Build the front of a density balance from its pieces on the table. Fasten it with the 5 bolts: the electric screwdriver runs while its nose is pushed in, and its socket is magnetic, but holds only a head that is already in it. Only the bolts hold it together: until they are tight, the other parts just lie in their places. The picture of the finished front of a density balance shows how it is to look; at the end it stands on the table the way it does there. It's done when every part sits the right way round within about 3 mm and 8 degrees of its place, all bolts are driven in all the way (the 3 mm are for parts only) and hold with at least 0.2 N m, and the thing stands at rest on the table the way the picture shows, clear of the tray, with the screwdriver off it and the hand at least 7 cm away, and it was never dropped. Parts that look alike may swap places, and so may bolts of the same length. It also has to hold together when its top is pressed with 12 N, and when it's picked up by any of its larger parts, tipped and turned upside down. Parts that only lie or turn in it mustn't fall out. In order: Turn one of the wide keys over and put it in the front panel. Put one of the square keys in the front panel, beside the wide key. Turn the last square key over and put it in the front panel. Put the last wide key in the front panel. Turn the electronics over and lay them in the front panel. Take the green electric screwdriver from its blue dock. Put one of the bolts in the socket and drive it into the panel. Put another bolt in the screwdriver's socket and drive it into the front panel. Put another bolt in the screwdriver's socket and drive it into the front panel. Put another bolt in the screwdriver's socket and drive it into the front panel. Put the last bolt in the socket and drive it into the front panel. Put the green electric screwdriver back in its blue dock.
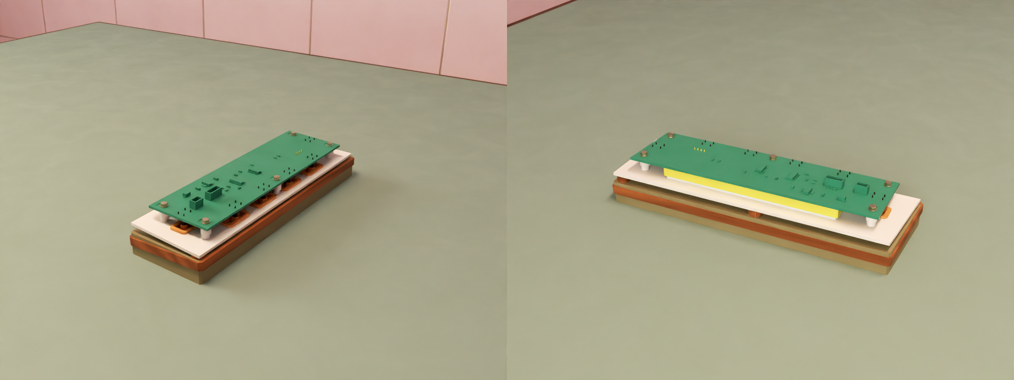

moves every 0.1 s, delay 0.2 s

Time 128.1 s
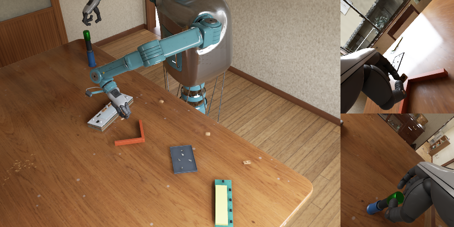C540 R394694678502600500426502433015t517526607i517568608m506543574e447654756 L452736526525595483433530568000t518464606i519446607m506456566e483662540

L507504483505500510500
L503501492503500505500
hold
hold
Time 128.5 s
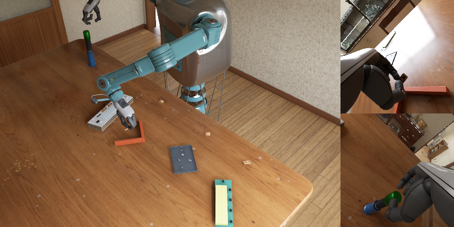C540 R394693679501600500427501431015t517526607i517568608m506543574e449651757 L456739515511599489429516568000t518464606i519446607m506456566e494659529

hold
hold
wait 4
B500495502
B500486505
